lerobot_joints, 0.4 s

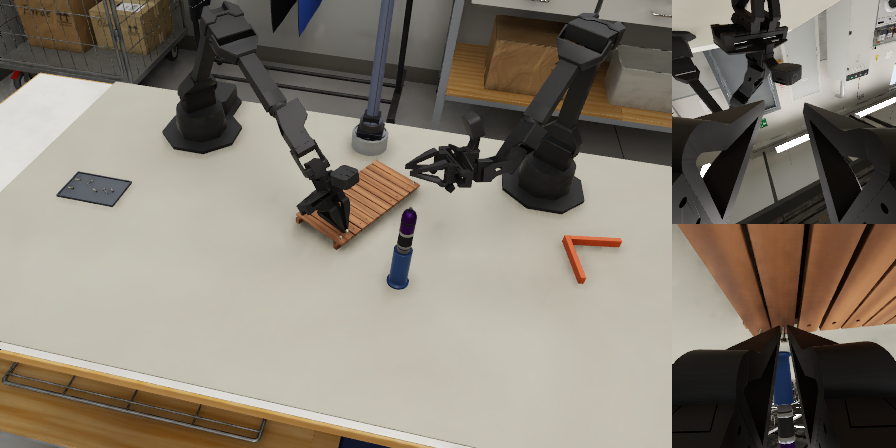R joints 53 29 93 17 23 161, 383 4 38, 26 54 -80, -87 50 5, 6. L joints 35 0 141 138 59 10, 333 134 196, 34 -94 1, 91 33 26, 36. Camera 1261 138 887, -72 -12 -69, -21 98 4
{"right_j1.pos": 53.5, "right_j2.pos": 29.4, "right_j3.pos": 92.5, "right_j4.pos": 16.9, "right_j5.pos": 22.7, "right_j6.pos": 160.7, "right_grip.pos": 9, "left_j1.pos": 35.4, "left_j2.pos": 0.3, "left_j3.pos": 140.7, "left_j4.pos": 138.4, "left_j5.pos": 59.2, "left_j6.pos": 9.7, "left_grip.pos": 54}

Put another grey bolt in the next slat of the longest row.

{"right_j1.pos": 53.5, "right_j2.pos": 29.6, "right_j3.pos": 92.6, "right_j4.pos": 17.1, "right_j5.pos": 22.5, "right_j6.pos": 160.4, "right_grip.pos": 3, "left_j1.pos": 35.4, "left_j2.pos": 0.3, "left_j3.pos": 140.7, "left_j4.pos": 138.4, "left_j5.pos": 59.2, "left_j6.pos": 9.7, "left_grip.pos": 54}
